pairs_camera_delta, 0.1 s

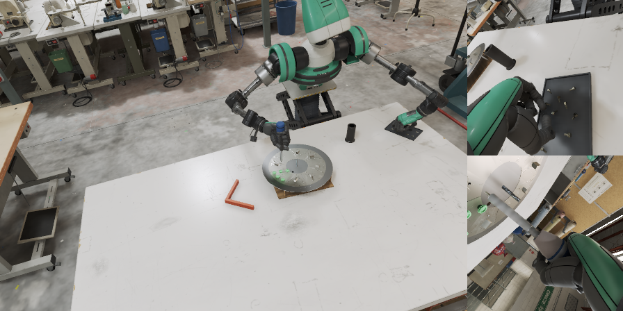R 210 -32 1309, 19 68 -71, 98 -11 16, 0, tips 36 63 103, 20 36 70, 6 34 70, -9 30 66, -21 29 64. L 830 -118 1583, 13 75 65, 96 7 -27, 2, tips 18 -35 107, 18 -60 108, 6 -43 74, -10 -40 66, -21 -39 59. Base. Camera 1064, -13 -74 -66

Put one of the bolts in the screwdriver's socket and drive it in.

R: position x=-2 y=+5 z=+4 rotation rx=+0.4 ry=+0.2 rz=-0.3 thumb thumb_x=-2 thumb_y=+2 thumb_z=-1 index index_x=+1 index_y=+9 index_z=-14 middle middle_x=+0 middle_y=+8 middle_z=-15 ring ring_x=-1 ring_y=+10 ring_z=-17 little little_x=-1 little_y=+10 little_z=-16 | L: position x=+0 y=+0 z=+0 grip=-1 thumb thumb_x=+0 thumb_y=+0 thumb_z=+0 index index_x=+0 index_y=+0 index_z=+0 middle middle_x=+0 middle_y=+0 middle_z=+0 ring ring_x=+0 ring_y=+0 ring_z=+0 little little_x=+0 little_y=+0 little_z=+0
